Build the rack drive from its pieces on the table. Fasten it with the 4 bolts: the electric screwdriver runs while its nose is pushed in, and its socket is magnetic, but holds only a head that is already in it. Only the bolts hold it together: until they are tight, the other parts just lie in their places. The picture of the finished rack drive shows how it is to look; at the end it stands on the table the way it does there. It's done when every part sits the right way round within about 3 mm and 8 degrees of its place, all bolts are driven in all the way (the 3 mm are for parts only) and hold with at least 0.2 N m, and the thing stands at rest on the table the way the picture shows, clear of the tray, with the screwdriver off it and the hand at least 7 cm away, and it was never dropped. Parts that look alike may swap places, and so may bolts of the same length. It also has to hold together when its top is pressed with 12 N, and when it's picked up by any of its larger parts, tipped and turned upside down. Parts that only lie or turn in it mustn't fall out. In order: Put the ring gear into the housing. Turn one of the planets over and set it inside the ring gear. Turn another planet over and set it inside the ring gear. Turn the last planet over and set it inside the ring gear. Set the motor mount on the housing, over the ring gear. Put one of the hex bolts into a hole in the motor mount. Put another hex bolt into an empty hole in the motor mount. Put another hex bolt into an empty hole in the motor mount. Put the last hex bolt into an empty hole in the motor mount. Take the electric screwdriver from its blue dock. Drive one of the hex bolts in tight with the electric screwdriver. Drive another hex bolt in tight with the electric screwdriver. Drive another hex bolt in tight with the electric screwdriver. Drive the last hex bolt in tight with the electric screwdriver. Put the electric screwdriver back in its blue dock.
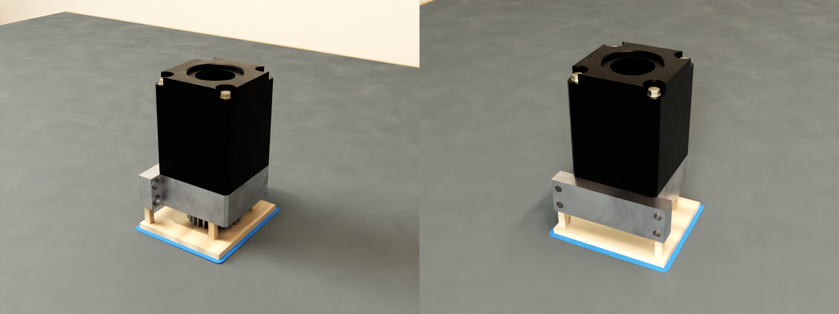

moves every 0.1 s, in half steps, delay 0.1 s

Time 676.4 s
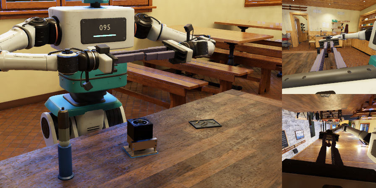C517 R500562563584500555446482582016e369559532 L501562564417500445445483582032e576570674

R482536477478496526500 L529532534513500482500
R492556477466492539500 L528560546524500465500
R500570477457492547500e540420480 L518582549533502452496
R504574478453492552500 L508596549539502444500e507448510
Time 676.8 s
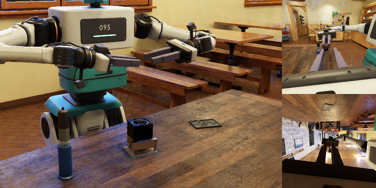C517 R497571558578528556446487583016e372548530 L507571572419522446442483580035e577560682

R505576476452492554500e575412484 L505600549540500440500
R506576475452492554500 L507600550542500441506
R505566474452492554500 L510594550542500441500
R502568471452492554500 L510594550540500440500
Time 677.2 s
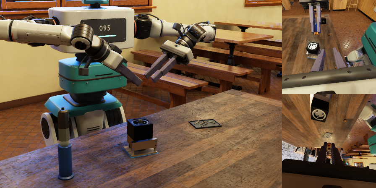C517 R498587552554573542444493583016e390530527 L509593584439568460436486575031e578554678

R503566470450492553500e622424521 L511590551540500440500e507476415
R502564471451492551500 L513584550539500442500
R500564473457492547500 L515578546537500445500
R500562477463494540500 L513568542533498452500
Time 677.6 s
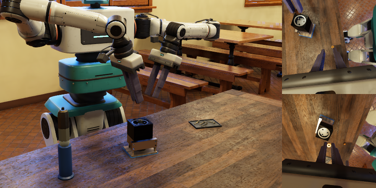C517 R498601546517598514440499580016e418517533 L512612595476596484431495573031e578551657

R501550486476496525500 L509548532525498464500
R501536496489498512500 L504528521515500476500
R498518499 L502514511508500489500
R500506500
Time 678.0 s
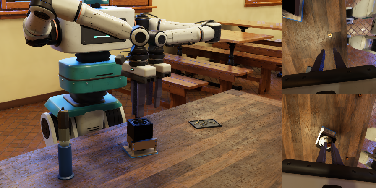C517 R498611543499600499439500579016e429518536 L514621601500600499430500572031e575551644

hold
hold
hold
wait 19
R500502500501500496500
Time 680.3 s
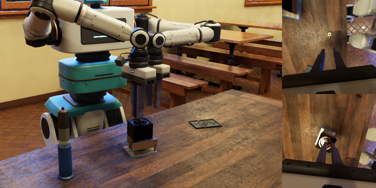C517 R498611543500600499438500579016e428518536 L514621601500600500430500571031e575551644

hold
R500504500
hold
R500504500
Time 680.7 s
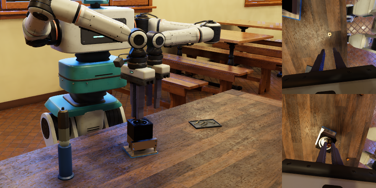C517 R498612543502600500439501579016e427518535 L514621601500600500430500571031e575551644

R500504500
R500506500
R500506500
R500504500
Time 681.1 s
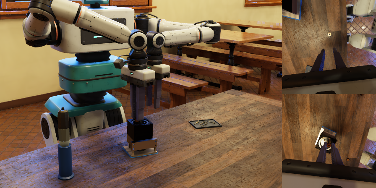C517 R498613543502600500439501579016e428519535 L514621601500600500430500571031e575551644

R499502502500498500500
R499504502500494500500
R499504502500488500500
R499504502502480501500e500502500
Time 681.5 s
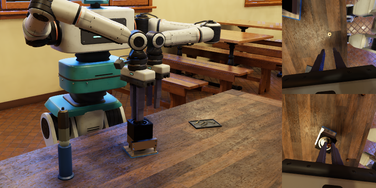C517 R498613543502600499435502576016e427519535 L514621601500600500430500571031e575551644

R498504503502488501500
R498504503500510500500
R496504502500526500500
R499502502500534500500
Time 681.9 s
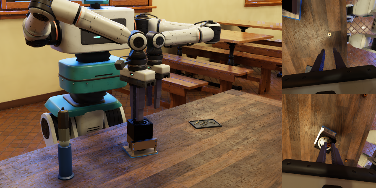C517 R498614543502600500438501578016e428519535 L514621601500600500430500571031e575551644

R499502502500522500500
R500502500500496500500
R500502500502478501500
R500502500502474501500
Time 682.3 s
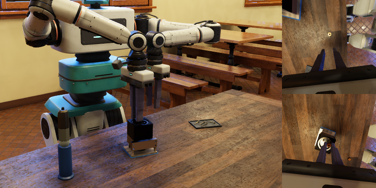C517 R498614543502600500439501580016e428519535 L514621601500600500430500571031e575551644

R501502498500484500500
R500502500500500500500
R500500500500510500500
R500502500500510500500
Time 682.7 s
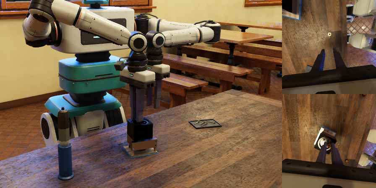C517 R498614543502600500437501577016e428519535 L514621601500600500430500571031e575551644

hold
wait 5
R500502500500502500515
hold
hold
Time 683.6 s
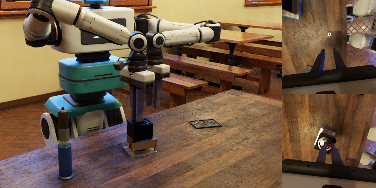C517 R498614543501600500439501579017e428519535 L514621601500600500430500571031e575551644

hold
hold
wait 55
R500498500 L497502498
R499484502501500498500 L489510492
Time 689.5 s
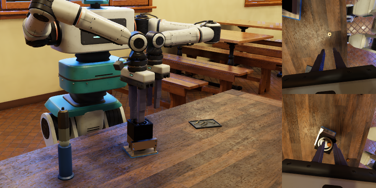C517 R498614543501600500439501579031e428519535 L514621601500600500430500571031e575551643

R498464503506500492503 L476518485
R494442505517502480500 L465528476
R487430508530506467500e390500470 L457538470
R482428511540508457500 L456546472
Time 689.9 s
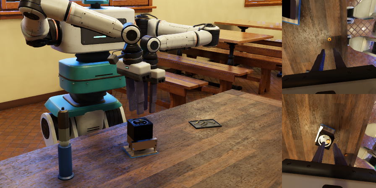C517 R497603545516598512441500580034e413518532 L507627596500600500430500571031e571555634

R479430514545508451496 L462544477
R478434516549508449500 L478538486
R479432514549508449500 L490528493
R478432513549508449506 L500514497
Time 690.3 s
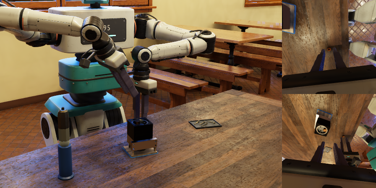C517 R492588548552576540445494583030e383532528 L501636593500600500430500571031e566560628

R476430512547508448500e397574520
R474426508547508448500
R472426507546508449500 L500500500
R474434505543506453500
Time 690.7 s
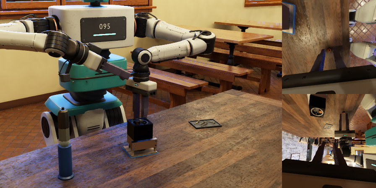C517 R486572550577534554447487584030e362546534 L501636593500600500430500571031e566559628

R475442504540506457500
R482456501528504469500
R490470500520502480500
R496486502510500490500
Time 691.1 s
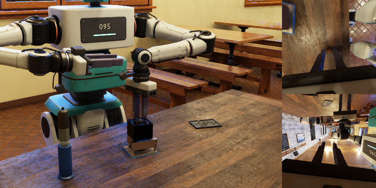C517 R482562550584503555446482583030e356552539 L501636593500600500430500571031e566559628

R499498502
hold
hold
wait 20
L500506500
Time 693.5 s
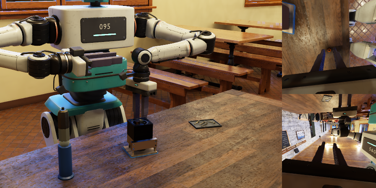C517 R482562551584501555446482582030e356553539 L501636593500600500430500571031e566559628

L500510500500502500500
L500510500
L500510500
L499510502
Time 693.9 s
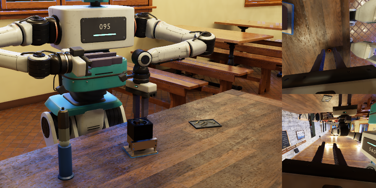C517 R482562551584501555446482582030e356553539 L501638593500600500431500572031e566560628

L500508500
L498504499
hold
L500500500
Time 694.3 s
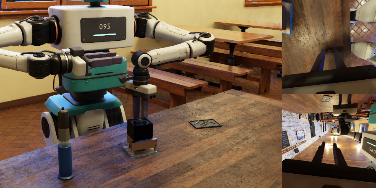C517 R482562550584501555446482582030e356553539 L501639593500600500431500572031e566561628

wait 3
L500500500501500498469
hold
L500500500500500500500
hold
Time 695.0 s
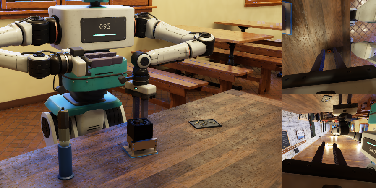C517 R482562550584501555446482582030e356553539 L501639593501600500431500572031e566561628

hold
hold
hold
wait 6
R503500502 L500496500
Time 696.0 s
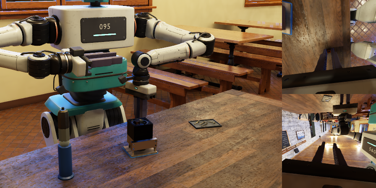C517 R482562550584501555446482582030e356553539 L501639593500600500431500572016e566561628

R516500512 L500482500
R532500521 L501462496496500505500
R548500533 L500440487490500517500
R556500539 L497420478481500528500
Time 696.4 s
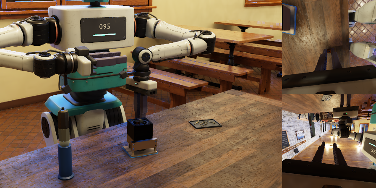C517 R489562555583501555446482582030e360554536 L501631591495600496431499572016e569558631

R549500535 L495408466473500542500
R535500524 L494402458465500554500
R518500513 L496396452460500560500
L499392452459500562500
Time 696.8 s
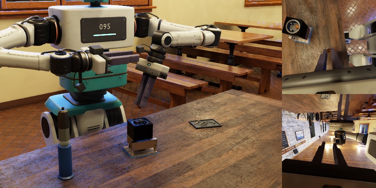C517 R497562560583501555446482582030e366556533 L500610583459588474433491573016e577556655

L499388452459500562500
L502386451459498562500
L503384452457498563500e494526558
L504384455457500563500
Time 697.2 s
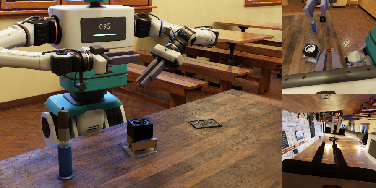C517 R497562560584501555446482582030e366556533 L499586573427550453439484577016e578561673

L505390456459498557500
L506402462464498551500
L508426473473498540500
L506452482481498528500
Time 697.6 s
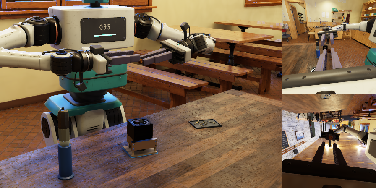C517 R497562560584501555446482582030e366556533 L500565565417508445444482581016e575571674

L502478491491500516500
L500494497
hold
L500500500
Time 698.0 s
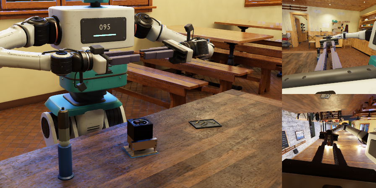C517 R497562560584501555446482582030e366556533 L501562564417500445446482582016e574574673

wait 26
R503500500
R508500503
R510498507
R511498508e512494494
R512498507
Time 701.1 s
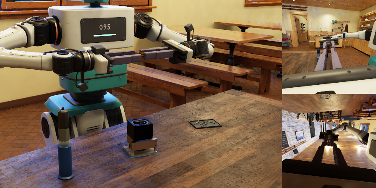C517 R498562561583501555446482582030e368555532 L501562564417500445446482582016e574574673

R511500506501500498500
R508500506
R508500506
R506498505
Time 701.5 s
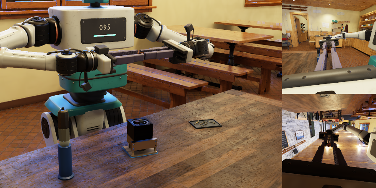C517 R500562563583500555446482582030e370556531 L501562564417500445446482582016e574575673

hold
R500500500
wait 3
R500500500502500501470
hold
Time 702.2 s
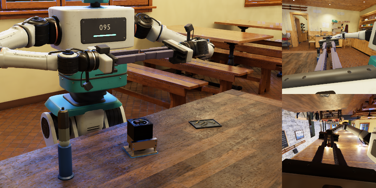C517 R501562563583500555446481582030e370556531 L501562564417500445446482582016e574575673

hold
R500500500
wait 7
L500500500500500500516
hold
hold
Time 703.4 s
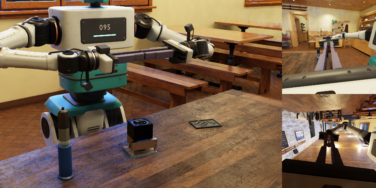C517 R501562563583500555446481582016e370556531 L501562564417500445446482582016e574575673

hold
hold
hold
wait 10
R490504493494498501500 L506500505
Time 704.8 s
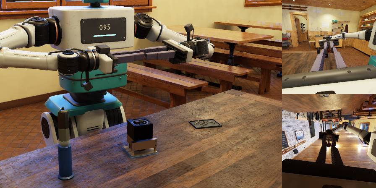C517 R501562563583500555446481582016e370556531 L501562564417500445446482582032e574575673

R479510484490494503500 L516500512500500500503
R480524480477484508500 L530500523
R490542480458472513500 L543502530
R502556481447464517500 L550500533
